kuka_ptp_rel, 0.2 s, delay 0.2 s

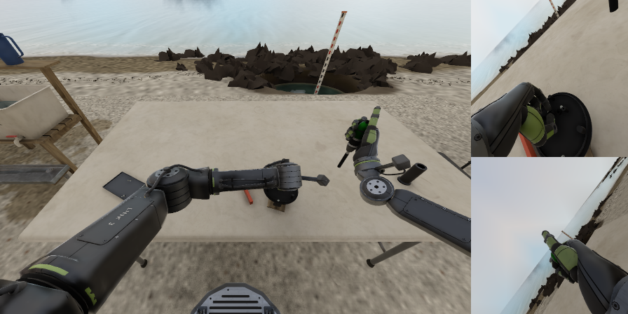R joints 27 72 -47 113 123 48 29, 552 -345 302, 81 54 20, 51 -84 22, 0, tips 68 94 80, 22 47 83, 6 36 71, -12 35 71, -28 43 74. L joints 67 -8 -88 77 27 -81 80, 488 -171 62, 6 -1 -100, -99 14 -6, 1, tips 17 -34 107, 19 -56 108, 7 -45 64, -10 -42 58, -21 -41 52. Torso joints 382. Base. Head 0 45. Camera 104 -4 593, 71 0 -71, 0 -100 0

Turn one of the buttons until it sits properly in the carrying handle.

L: PTP_REL {A1 0.05, A2 0.33, A3 -0.25, A4 0.26, A5 -0.21, A6 0.79, A7 -0.60}
L: GRIP(0.0)
